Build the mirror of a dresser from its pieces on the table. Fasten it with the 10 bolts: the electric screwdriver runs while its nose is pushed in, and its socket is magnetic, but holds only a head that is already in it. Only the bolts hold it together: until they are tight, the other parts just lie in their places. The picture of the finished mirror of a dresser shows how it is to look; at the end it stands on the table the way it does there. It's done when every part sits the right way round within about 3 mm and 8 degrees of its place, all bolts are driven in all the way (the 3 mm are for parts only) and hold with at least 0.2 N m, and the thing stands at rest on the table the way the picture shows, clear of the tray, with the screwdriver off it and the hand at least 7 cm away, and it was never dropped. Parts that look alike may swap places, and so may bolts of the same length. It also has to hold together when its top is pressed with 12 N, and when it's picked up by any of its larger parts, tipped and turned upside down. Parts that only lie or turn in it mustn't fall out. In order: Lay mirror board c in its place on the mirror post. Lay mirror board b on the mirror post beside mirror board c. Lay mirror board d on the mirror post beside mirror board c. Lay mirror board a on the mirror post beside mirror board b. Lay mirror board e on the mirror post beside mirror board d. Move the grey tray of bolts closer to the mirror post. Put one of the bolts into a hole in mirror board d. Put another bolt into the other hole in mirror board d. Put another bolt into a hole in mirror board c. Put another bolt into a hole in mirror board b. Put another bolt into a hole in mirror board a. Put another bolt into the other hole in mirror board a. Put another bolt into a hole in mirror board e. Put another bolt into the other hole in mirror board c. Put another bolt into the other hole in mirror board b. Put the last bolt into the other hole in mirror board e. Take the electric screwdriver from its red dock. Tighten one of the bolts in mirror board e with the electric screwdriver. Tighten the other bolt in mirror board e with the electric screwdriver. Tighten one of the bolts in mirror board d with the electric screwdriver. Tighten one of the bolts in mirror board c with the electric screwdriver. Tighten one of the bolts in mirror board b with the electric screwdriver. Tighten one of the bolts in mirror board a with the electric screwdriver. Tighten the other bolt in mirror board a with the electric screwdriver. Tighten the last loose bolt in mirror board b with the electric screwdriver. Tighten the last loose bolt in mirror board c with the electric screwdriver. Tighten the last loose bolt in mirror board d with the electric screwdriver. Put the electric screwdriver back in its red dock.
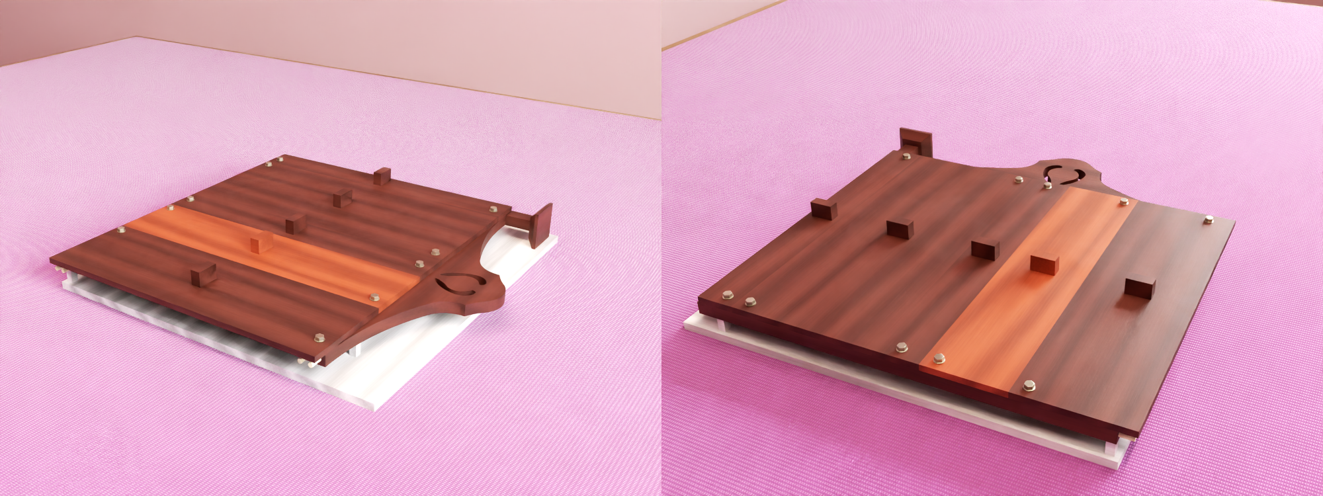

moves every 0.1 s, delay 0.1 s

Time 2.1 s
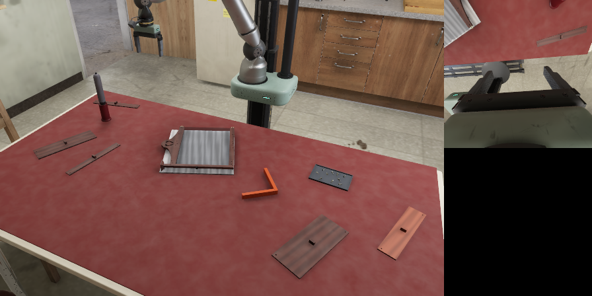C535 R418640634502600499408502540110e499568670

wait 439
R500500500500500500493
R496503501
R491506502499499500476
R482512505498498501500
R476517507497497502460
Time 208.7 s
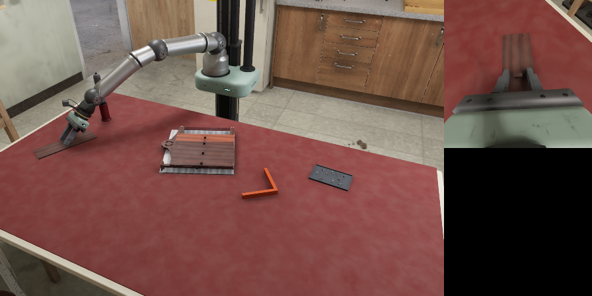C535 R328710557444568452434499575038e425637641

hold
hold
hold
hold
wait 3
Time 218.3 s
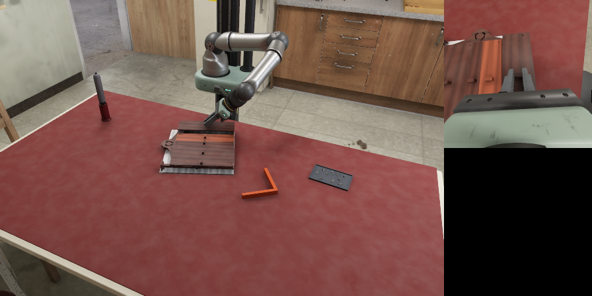C535 R480700577427568502502500600017e566632652

R500503498
hold
hold
hold
hold
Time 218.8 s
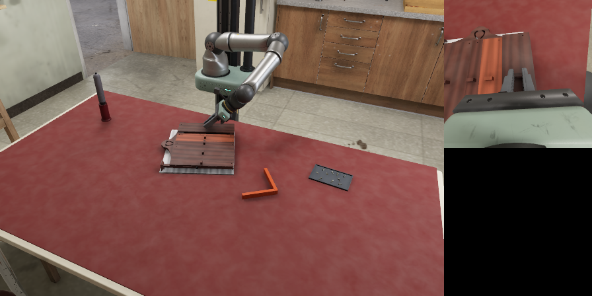C535 R480701576427568501502500600017e566633651

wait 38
R500502499
R500503499
R500503500
R501503500
hold
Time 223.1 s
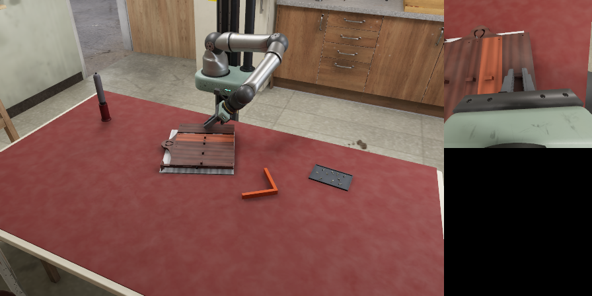C535 R480702576427568501502500600017e565633651

R500501499
hold
R500501499
R500501499
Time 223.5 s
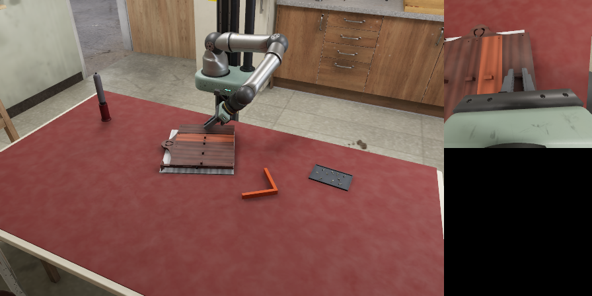C535 R480703576427568501502500600017e565634650

R500502499
hold
R501502500
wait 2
R500502500500500500500
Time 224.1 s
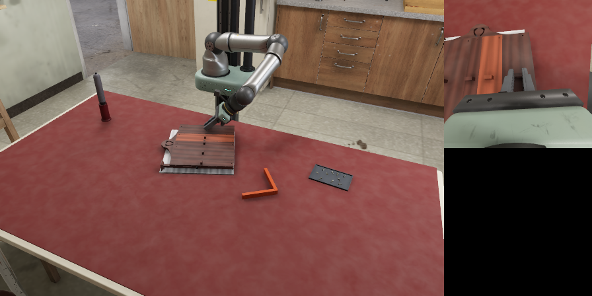C535 R480703575427568502502500600017e565634650

hold
hold
R501502500
hold
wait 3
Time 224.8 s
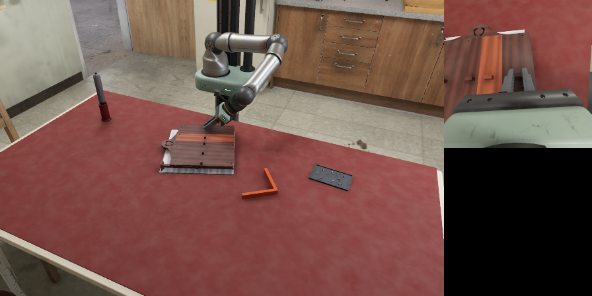C535 R480703575426568502502500600017e565635650

hold
hold
hold
hold
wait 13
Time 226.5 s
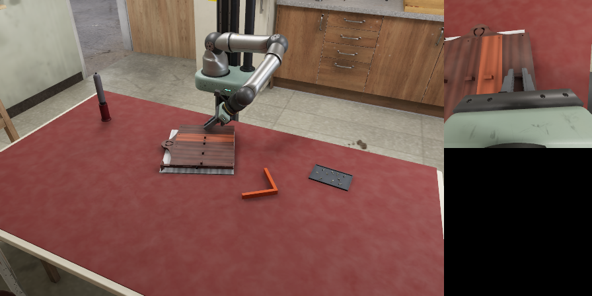C535 R480703575426568502502500600017e565635650

hold
hold
hold
hold
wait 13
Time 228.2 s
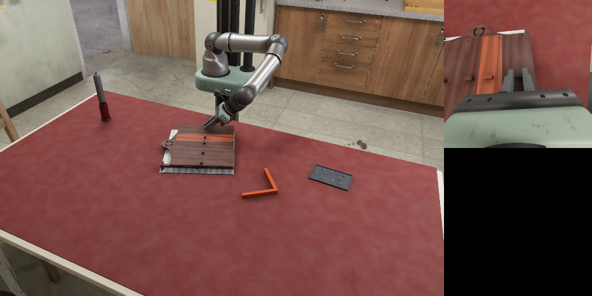C535 R480703575426568502502500600017e565635650

hold
hold
hold
hold
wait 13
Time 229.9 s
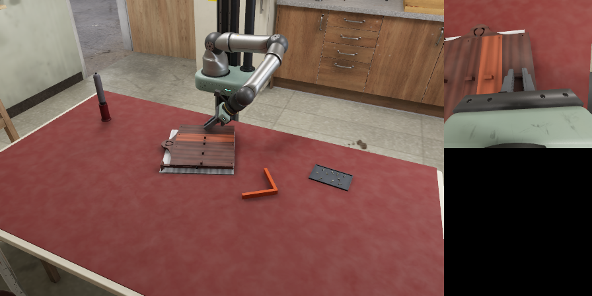C535 R480703575426568502502500600017e565635650

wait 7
R500502500500500499515
hold
R500501500500500500500
R501498500
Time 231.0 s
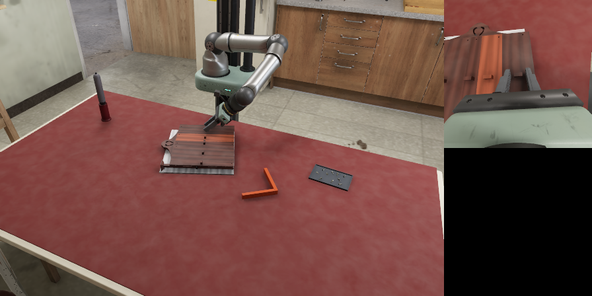C535 R480704575427568502502500600032e565634650

R501495500500500500504
R502492499500501499500
R505490498500501498512
R511490496500503495500
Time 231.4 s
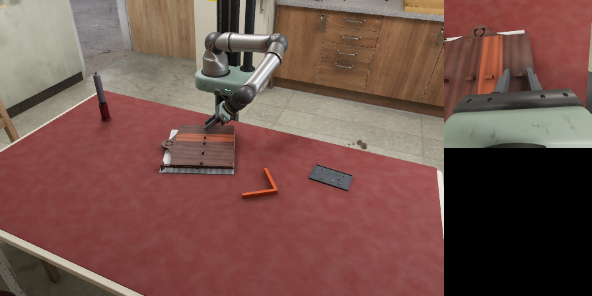C535 R480702575427568502503500600036e565633650

R517491493499504492512
R519495492499505491500e492489495
R520498493499506491505
R516500493499504492500
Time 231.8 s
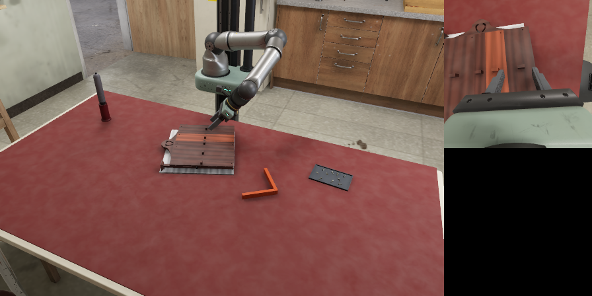C535 R487698573435576505508500600060e562628649

R510500495500503494500
R505500498
hold
hold
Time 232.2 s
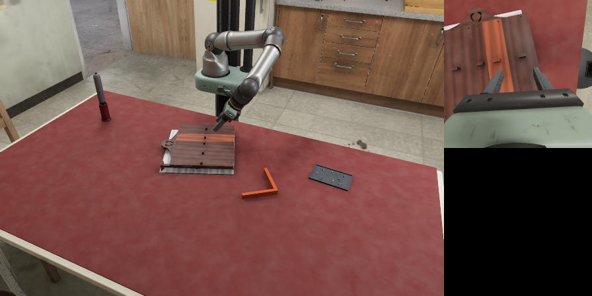C535 R492698570442581508513500599065e560625647

hold
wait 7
B500503500
B500512500
B500523500
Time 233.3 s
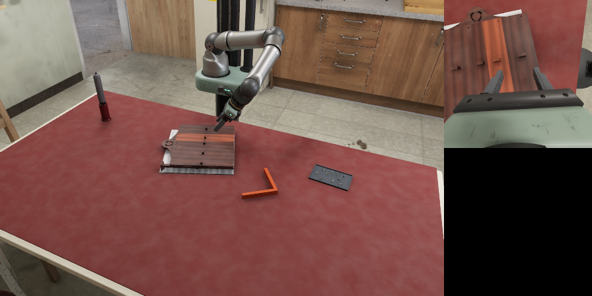C535 R493698570442581508513500599065e560625647

B500534501
B501544501
B501552501
B500558501
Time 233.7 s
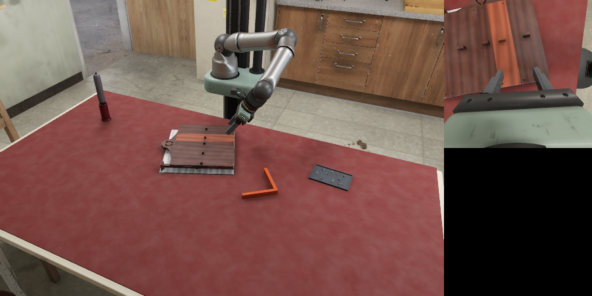C535 R508698563442581508513500599065e573625641

B500561501
B500563501
B500563501
B501561501
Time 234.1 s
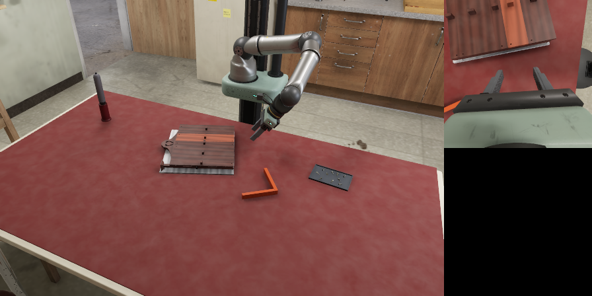C535 R534698551442581507513500599065e598625630

B501556501
B500550501
B500542501
B501533501
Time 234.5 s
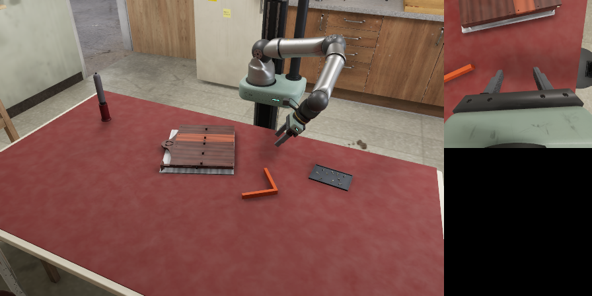C535 R557698541442581507512500599065e621625619

B501522501
B500511500
hold
hold
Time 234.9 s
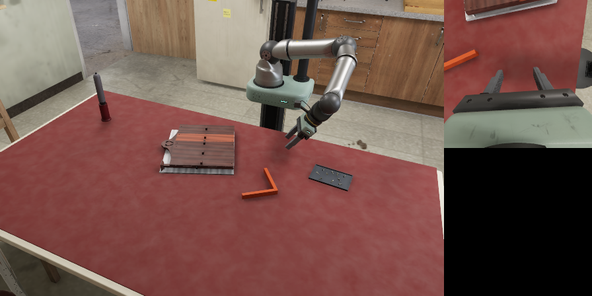C535 R564698538442581507512500599065e631625615

hold
hold
hold
hold
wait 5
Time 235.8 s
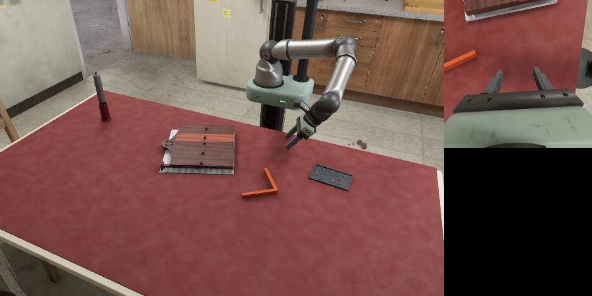C535 R564698538442581507512500599065e631625615

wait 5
R501500499500500500505
R503501497500501498500
R507502493500502496506
R514503487499504494500
R522505481498506491508
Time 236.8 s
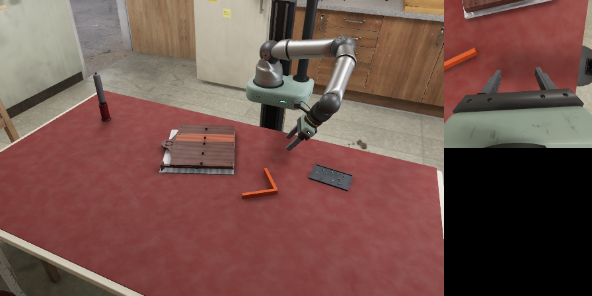C535 R566698536444583508514500599073e630625614

R527507476497507488500
R530507473497507486508
R531507472496508486500
R530507471496508486508
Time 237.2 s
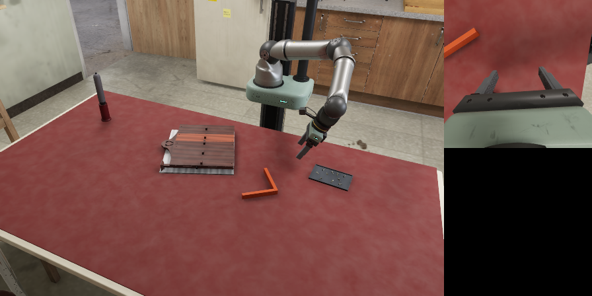C535 R577701526460591510524500597089e622625606

R530508470495508486500
R531508469495508486508e480512481
R531508470494508486500
R529509472494508487505
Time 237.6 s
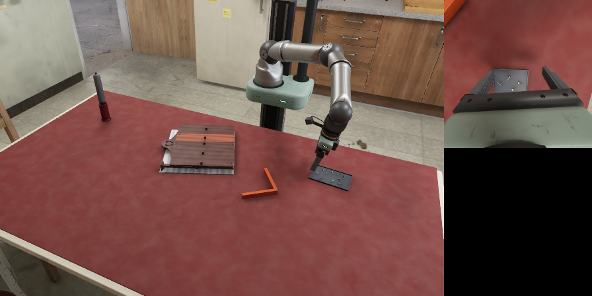C535 R590704513480598507537501593105e613629598

R525508477495507489500
R519508482496505492500
R512507489497503495500
R506505495498501497500
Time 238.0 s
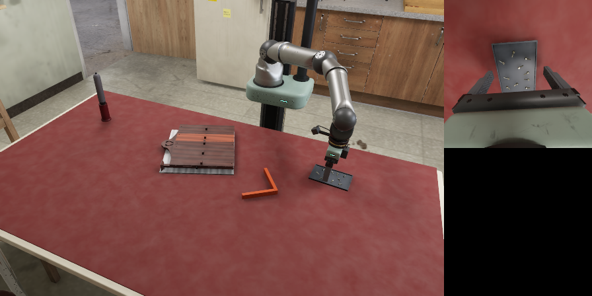C535 R601708502496600501546501589110e605634592

hold
hold
hold
hold
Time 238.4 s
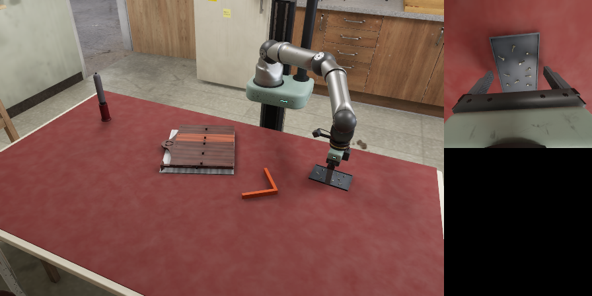C535 R602709501499600499547501588110e605635592

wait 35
R500501499
R500503499
R500506500
R500507500
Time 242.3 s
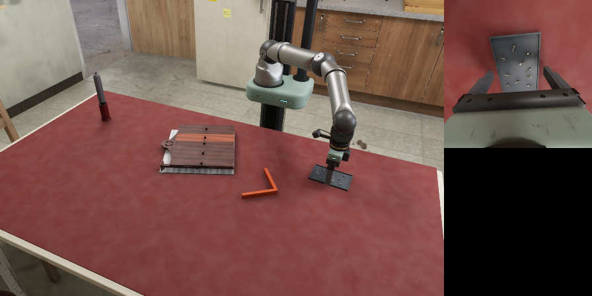C535 R602710501499600499547501588110e605635591

R500507499
R499506499
R500504500
R500502500
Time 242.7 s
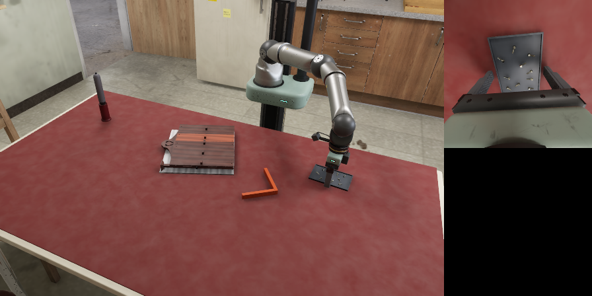C535 R602713501499600499547501588110e604637591

hold
R500500500500500500460
hold
hold
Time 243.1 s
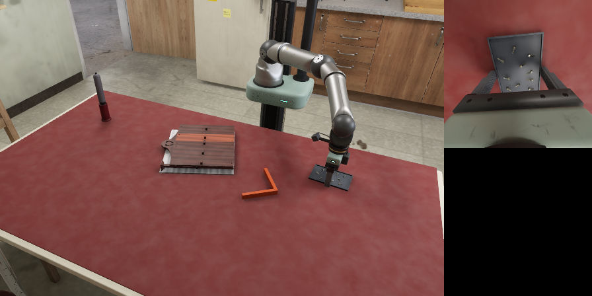C535 R602713501499600499547501588095e604637591

hold
hold
hold
hold
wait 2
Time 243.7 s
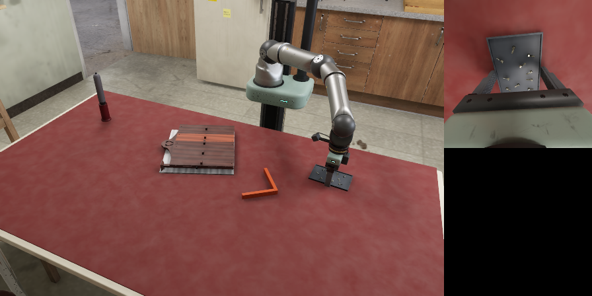C535 R602713501499600499547501588096e604637591

hold
hold
hold
hold
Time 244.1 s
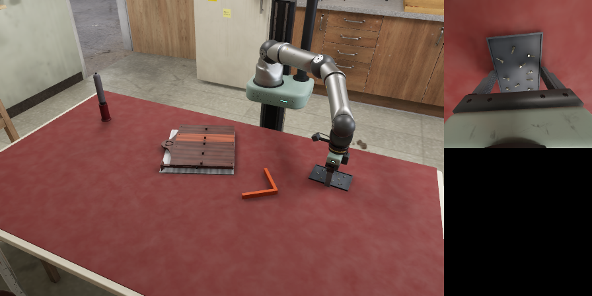C535 R602713501499600499547501588096e604637591

hold
hold
hold
hold
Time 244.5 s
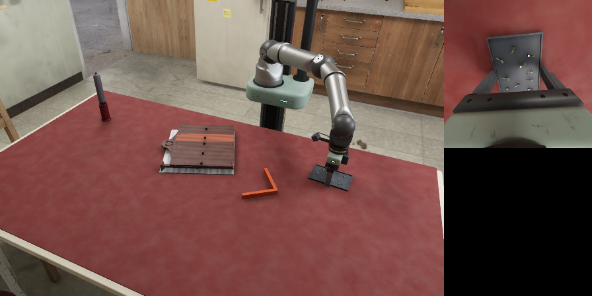C535 R602713501499600499547501588096e604637591

hold
hold
hold
hold
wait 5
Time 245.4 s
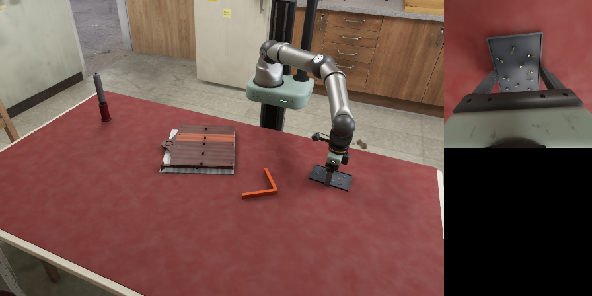C535 R602713501499600499547501588096e604637591

hold
hold
hold
hold
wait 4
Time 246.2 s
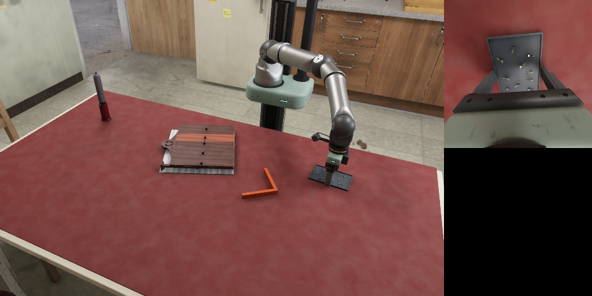C535 R602713501499600499547501588096e604637591

hold
hold
hold
hold
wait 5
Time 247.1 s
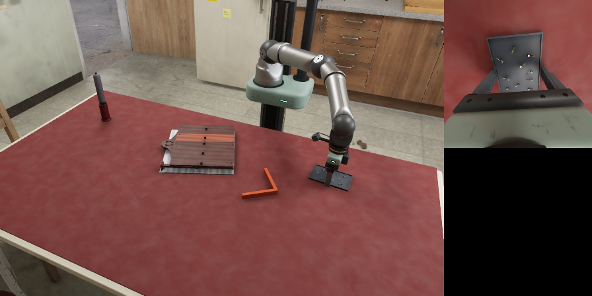C535 R602713501499600499547501588096e605637591

hold
hold
hold
hold
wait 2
